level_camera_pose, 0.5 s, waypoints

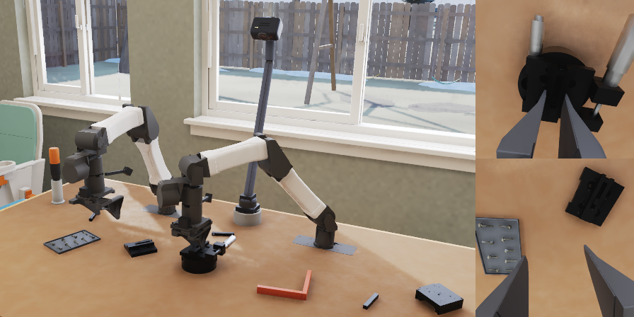R -386 610 1456, 4 100 1, 89 -3 -46, 75. L -99 660 1357, -2 100 -1, 90 1 -43, 23. Camera 728, 1 28 96, 100 -2 0
R403652614504600501589497454075 L475665589498600499590501457023

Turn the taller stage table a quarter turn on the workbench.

L475665592497600499575501434013
